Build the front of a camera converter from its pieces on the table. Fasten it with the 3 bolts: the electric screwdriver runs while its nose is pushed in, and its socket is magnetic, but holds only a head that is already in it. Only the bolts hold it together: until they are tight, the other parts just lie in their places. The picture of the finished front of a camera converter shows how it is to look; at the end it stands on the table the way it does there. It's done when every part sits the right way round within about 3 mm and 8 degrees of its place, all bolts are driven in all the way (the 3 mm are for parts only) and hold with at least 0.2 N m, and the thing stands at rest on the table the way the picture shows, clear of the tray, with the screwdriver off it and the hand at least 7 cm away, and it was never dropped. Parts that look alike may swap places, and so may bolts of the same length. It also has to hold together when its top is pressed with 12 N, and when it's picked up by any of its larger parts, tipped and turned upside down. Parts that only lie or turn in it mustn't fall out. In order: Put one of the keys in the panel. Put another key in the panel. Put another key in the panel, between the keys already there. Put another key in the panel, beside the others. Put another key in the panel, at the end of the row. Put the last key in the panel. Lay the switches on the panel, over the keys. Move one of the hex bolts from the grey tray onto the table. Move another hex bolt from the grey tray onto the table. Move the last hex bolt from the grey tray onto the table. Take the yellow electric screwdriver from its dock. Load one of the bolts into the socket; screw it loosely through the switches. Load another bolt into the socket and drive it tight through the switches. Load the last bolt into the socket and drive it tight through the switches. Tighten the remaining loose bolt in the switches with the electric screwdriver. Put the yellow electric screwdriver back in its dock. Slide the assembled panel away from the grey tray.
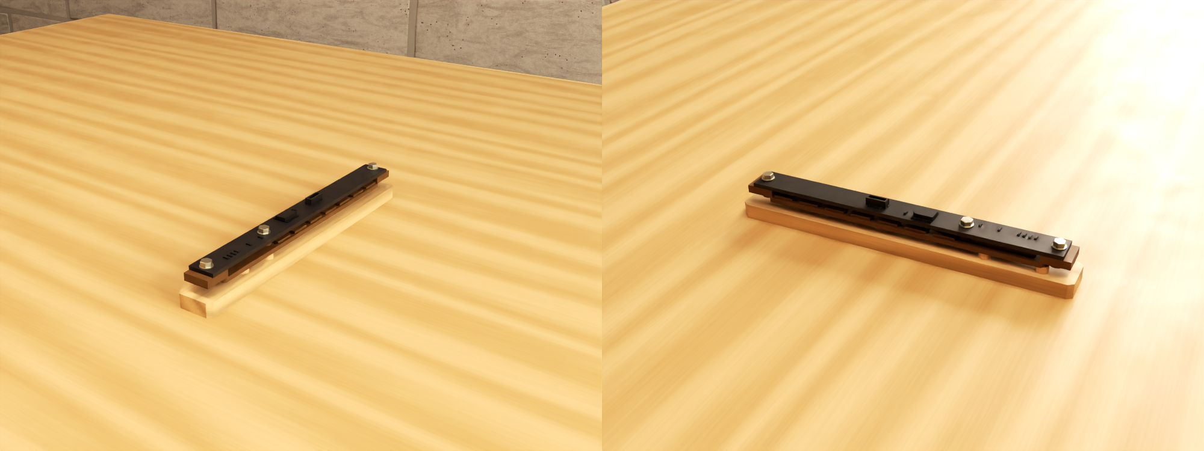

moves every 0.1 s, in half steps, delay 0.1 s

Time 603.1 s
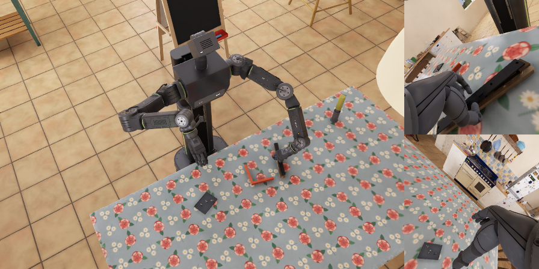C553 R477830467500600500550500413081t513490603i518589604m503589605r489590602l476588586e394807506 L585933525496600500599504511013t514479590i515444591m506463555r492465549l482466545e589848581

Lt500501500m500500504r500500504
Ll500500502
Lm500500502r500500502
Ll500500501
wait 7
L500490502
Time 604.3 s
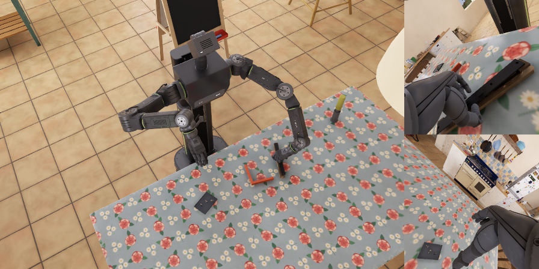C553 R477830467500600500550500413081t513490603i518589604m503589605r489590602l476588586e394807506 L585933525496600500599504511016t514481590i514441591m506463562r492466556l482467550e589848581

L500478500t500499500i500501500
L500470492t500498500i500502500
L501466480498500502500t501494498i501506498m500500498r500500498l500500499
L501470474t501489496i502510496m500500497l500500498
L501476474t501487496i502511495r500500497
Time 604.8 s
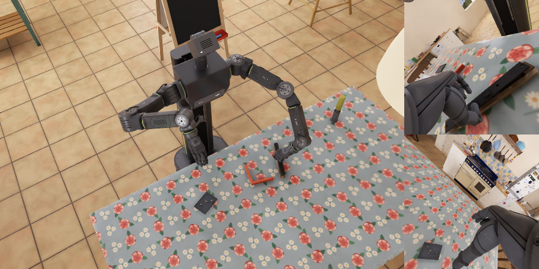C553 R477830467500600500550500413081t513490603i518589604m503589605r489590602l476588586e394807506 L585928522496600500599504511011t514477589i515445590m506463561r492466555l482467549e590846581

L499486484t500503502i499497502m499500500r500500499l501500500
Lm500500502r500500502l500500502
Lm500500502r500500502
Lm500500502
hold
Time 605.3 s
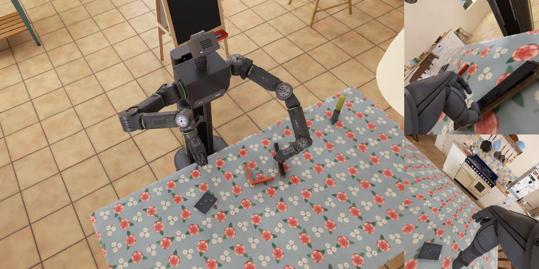C553 R477830467500600500550500413081t513490603i518589604m503589605r489590602l476588586e394807506 L585926519495600499599505511011t514478591i514444591m506463561r492466555l482467550e588846578

hold
hold
hold
L500498502
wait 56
Li500499500
L498500512t499505500i499494500
L497502528
L496506554500502500500
L493510580500504500500
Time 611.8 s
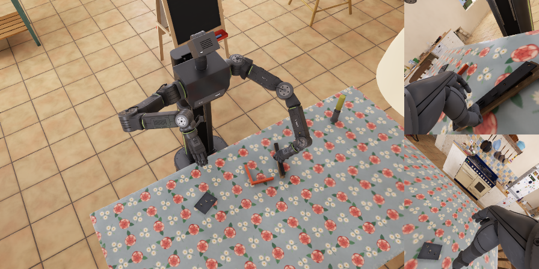C553 R477830467500600500550500413081t513490603i518589604m503589605r489590602l476588586e394807506 L585926521496600499599504511018t514482591i514439592m505463562r492466555l482467550e589845580

L491512600500506502500
L488514612500506502500
L490516610500506502500
L493514596
L496514572502504502500
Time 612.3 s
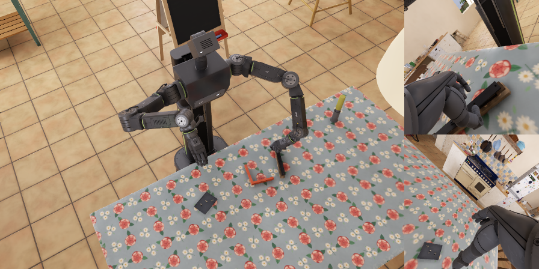C553 R477830467500600500550500413081t513490603i518589604m503589605r489590602l476588586e394807506 L584929539495600499600505507020t514483591i514438592m505463562r492466555l482467550e598841597

L496518546
L497522524502502500500
L498524510
L498518504
hold
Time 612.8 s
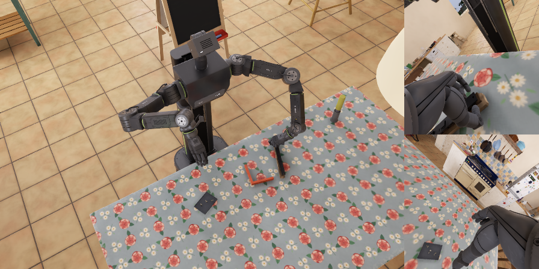C553 R477830467500600500550500413081t513490603i518589604m503589605r489590602l476588586e394807506 L583934551495600500600505505020t514483591i514438592m505463562r492466555l482467550e600842603

hold
hold
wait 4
Lt500497500i500502500
Lt501495500i501505500
hold
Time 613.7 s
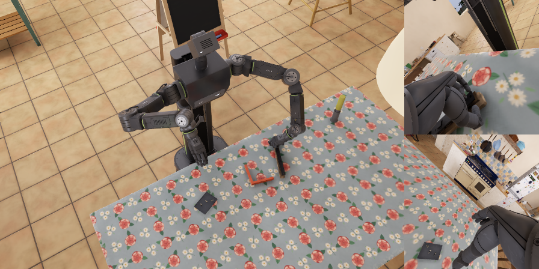C553 R477830467500600500550500413081t513490603i518589604m503589605r489590602l476588586e394807506 L583935551495600500600505505020t514483591i514438592m505463562r492466555l482467550e599842603

Li501505500
Li500505500
Lt500501500i500505500
Lt499504500i500505500
Li500505500
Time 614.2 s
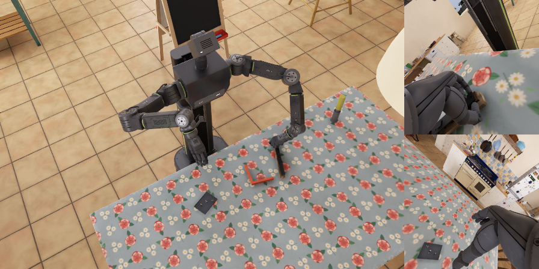C553 R477830467500600500550500413081t513490603i518589604m503589605r489590602l476588586e394807506 L583935551495600500600505505012t514478591i514445592m505463562r492466555l482467550e599842603

Li501505500
Li501505500
Lt500497499i500502499l500500499
Lt500495499i500502498m500500498r500500498l500500498
Lt501494499i500502498m500500497
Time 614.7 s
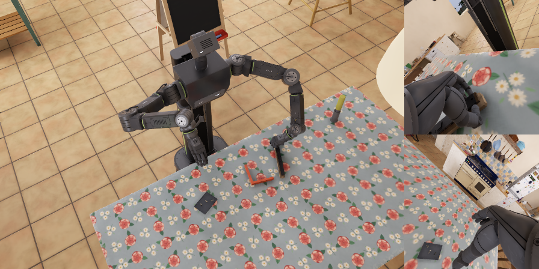C553 R477830467500600500550500413081t513490603i518589604m503589605r489590602l476588586e394807506 L583935551495600500600505505011t514482591i516452592m505463562r492466555l482467550e599842603

Lr500500497l501500498
Li501504499m500500497l501500498
Lm500500497r500500498
Lr500500498l500500498
Lm500500498
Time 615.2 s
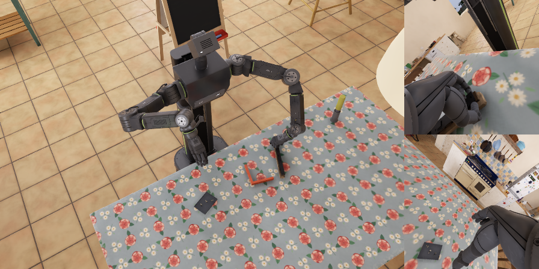C553 R477830467500600500550500413081t513490603i518589604m503589605r489590602l476588586e394807506 L583935551495600500600505505007t514477591i516452592m505463558r492466552l483467547e599842603

Lr499499499l500499499
Ll500499499
Lr500499499
Li500503498
Lt500499500i500501500
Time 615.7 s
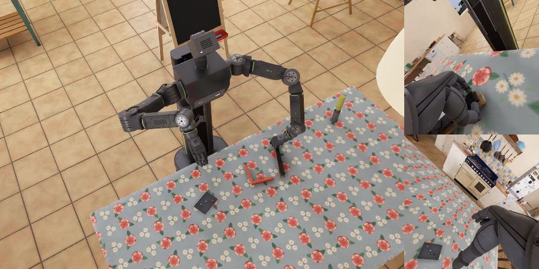C553 R477830467500600500550500413081t513490603i518589604m503589605r489590602l476588586e394807506 L583935551495600500600505505007t514477591i516452592m505463556r491465550l482466545e599842603

Lt500501500i500499500r500501501l500501501
Lt500502500i500499500
Lt500503500i500498500
Lt500503500i500497500
Lt499506500i499491500m500500501r500500501
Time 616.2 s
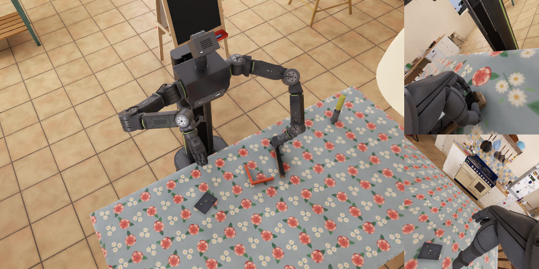C553 R477830467500600500550500413081t513490603i518589604m503589605r489590602l476588586e394807506 L583935551495600500600505505010t514479591i515450592m505463556r492466551l482467546e599842603

Lt499504499i499491499m500500504r500500502l500500501
Lt500501499m500500505r500499503l500500502
Lt500497500l500500503
Lm500500503r500500503l500500503
hold
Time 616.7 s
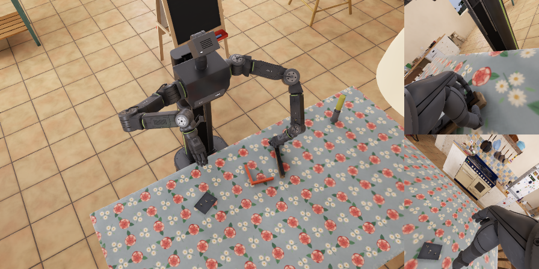C553 R477830467500600500550500413081t513490603i518589604m503589605r489590602l476588586e394807506 L583935551495600500600505505019t514483590i515441591m505463560r492466553l482467547e599842603

hold
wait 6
L500496502
L498480500
L498464492t501498500i500503500e504492508
L499460464t500499499i500502499
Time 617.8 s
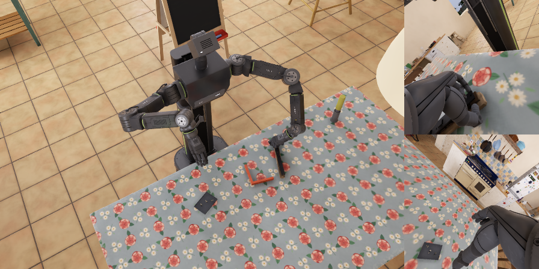C553 R477830467500600500550500413081t513490603i518589604m503589605r489590602l476588586e394807506 L583934551495600500600505505016t514481591i514440591m505463562r492466555l482467550e600842603

L502464434t500494498i500506498m500500498r500500498l500500499
L501468408t501490496i502510496m500500497l500500498
L501472400t501488496i502511496r500500497l501500498
L501474408t501490497i501509497m500500497l501500498
L502478426498500500500t499507503i498493504m500500502r500500502l500500502
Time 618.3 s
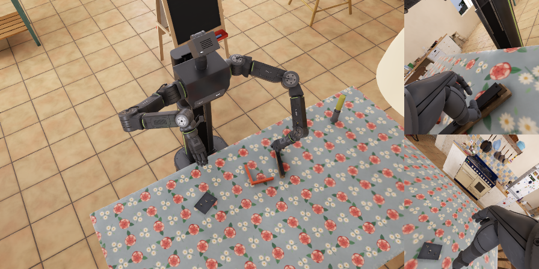C553 R477830467500600500550500413081t513490603i518589604m503589605r489590602l476588586e395808506 L584926537495600500600505505002t515471587i516450588m505463560r492466553l482467548e597842594

L504484448t499510504r500500502l500500502
L503490468m500501503
L503494484m500500502r500500501l500500501
hold
L500498500
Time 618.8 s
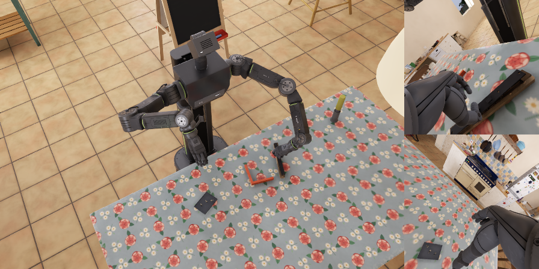C553 R477830467500600500550500413081t513490603i518589604m503589605r489590602l476588586e394808506 L584923525495600500600505505011t514478590i514443592m505464562r492466555l482467550e592844584

hold
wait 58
L498500504t500503500i500497500
L499502516t499507501i499493500
L499506534
L498512562t500504500
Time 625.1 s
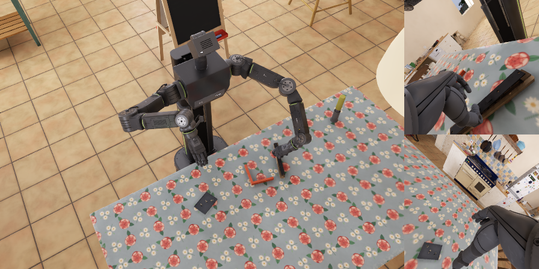C553 R477830467500600500550500413081t513490603i518589604m503589605r489590602l476588586e394808506 L584924526495600500600505505018t514482591i514439592m505464562r492466555l482467550e592843585

L497516584
L497520598
L495522600
L495522584
L496520564
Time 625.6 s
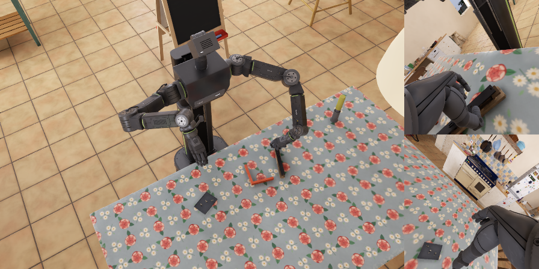C553 R477830467500600500550500413081t513490603i518589604m503589605r489590602l476588586e394808506 L584928544495600499600505505022t514484591i513436592m505464562r492466555l482467550e599841599

L499520538502500500500
L499520522
L500522510
L500520504
L500514502
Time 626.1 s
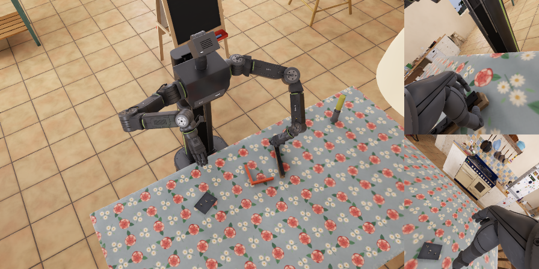C553 R477830467500600500550500413081t513490603i518589604m503589605r489590602l476588586e394808506 L584933551495600500600505505022t514484591i513436592m505464562r492466555l482467550e600843605

hold
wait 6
Lt500498500i500502500
Lt501495500i501505500
Li501505500
Lt500496500i501505500
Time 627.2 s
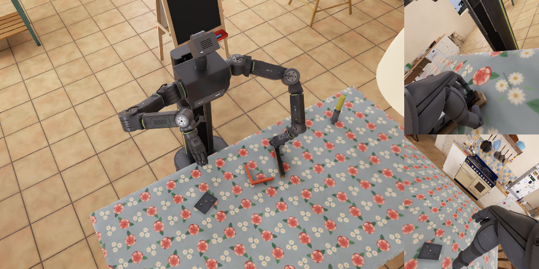C553 R477830467500600500550500413081t513490603i518589604m503589605r489590602l476588586e394808506 L584934551495600500600505505018t514482591i514439592m505464562r492466555l482467550e600844605

Li501505500
Li501505500
Lt500498500i500505500
Lt500497500i500505500
Lt500497500i500505500
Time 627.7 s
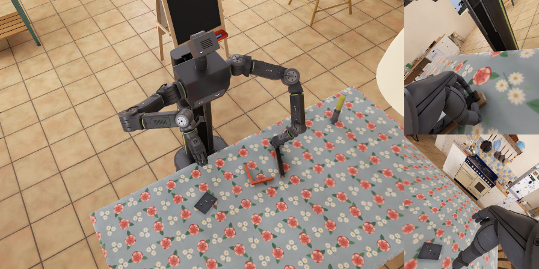C553 R477830467500600500550500413081t513490603i518589604m503589605r489590602l476588586e394808506 L584934551495600500600505505011t514478591i515446592m505464563r492466555l482467550e600844605

Lt500496500i500500499
hold
Lt500499499i500503499m500500499
Li501505499m500500498r500500498l500500498
Lm500500497
Lt501498499m500500497r500500497
Ll500500498
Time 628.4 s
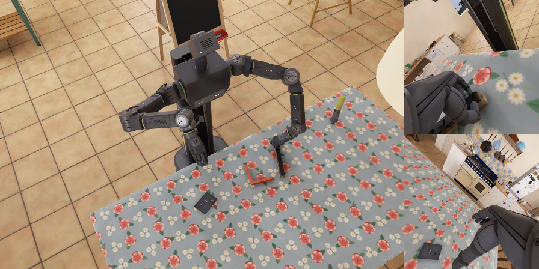C553 R477830467500600500550500413081t513490603i518589604m503589605r489590602l476588586e394808506 L584934551495600500600505505008t514477591i515449592m505464561r492466554l482467549e600844605

Lm500500498
L498500502r499499499l500499498
hold
Lr500499499
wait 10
Lt500499499i500502499
Lt500501500i500499500
hold
Lt500502500i500498500
Lt500503500i500497500
Lt499507501i499492500m500500502r500500502l500500501
Lt500504500m500500503l500501502
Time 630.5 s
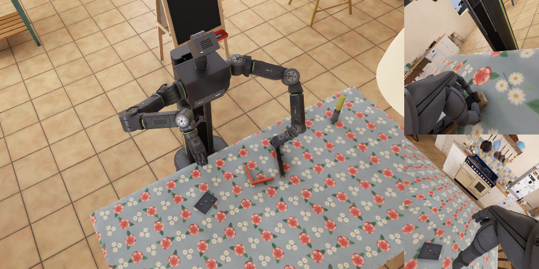C553 R477830467500600500550500413081t513490603i518589604m503589605r489590602l476588586e394808506 L584934551495600500600505505012t514479591i515446592m505464558r492465551l482466546e600844605

Lt500501499m500500503
Lt500499499m500500503r500501503l500501503
hold
hold
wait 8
L500490502
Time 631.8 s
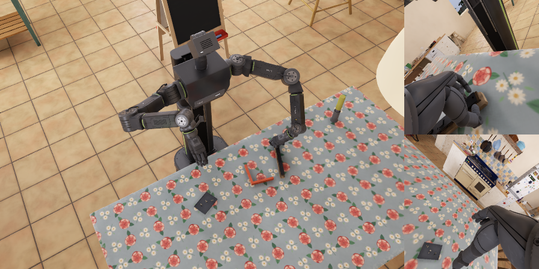C553 R477830467500600500550500413081t513490603i518589604m503589605r489590602l476588586e394808506 L584934551495600500600505505017t514482591i514440592m505464562r492466555l482467550e600844604

L498474500
L498464488t500499500i500502499e502478492
L501464468t500496499i500505498m500500499r500500499
L502468438t501491498i501509497m500500497r500500498l501500498
L503470410t501487496i502512495r500500497
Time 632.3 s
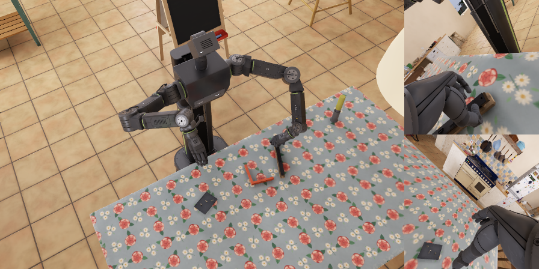C553 R477830468500600500550500413081t513490603i518589604m503589605r489590602l476588586e395808506 L584929547495600500600505505014t514480590i514443591m505464562r492466555l482467550e600841604

L503472396t501488496i502510496m500500497
L501476400t500504502i499495503m500500502r500500502l500500501
L501482418498500500500m500500502r500500502
L500488444
L499492468m500500502r500500501l500500501
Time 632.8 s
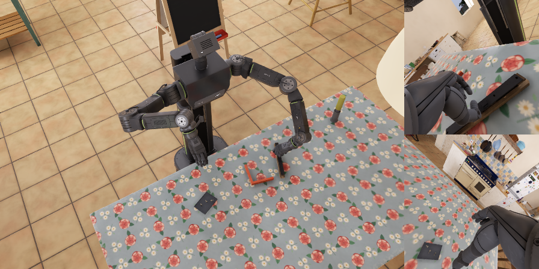C553 R477830467500600500550500413081t513490603i518589604m503589605r489590602l476588586e395808506 L585924527495600500600505505009t515476590i515445591m505464561r492466555l482467549e594843587

Li500499500
hold
hold
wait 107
Ri499500500m500494500r500499500
Ri497500500m500472495r500483501l501493503
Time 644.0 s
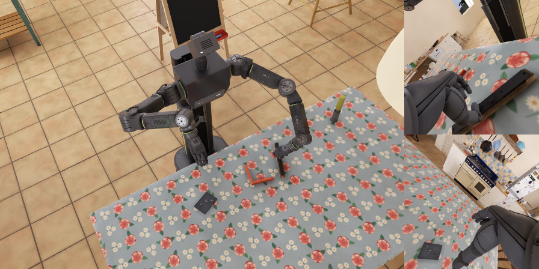C553 R477830467500600500550500413081t513490603i518589604m503589605r489590602l476588586e394808506 L585923524495600500600505505012t514478591i514443592m505464563r492466555l482467550e592844583

Ri496500500m501453477r501456489l503469505
Ri496500500m502456463r502447464l506449489
Rm502475466r502463455l505453465
Rr501486465l504476460
Rm500498493l501496474
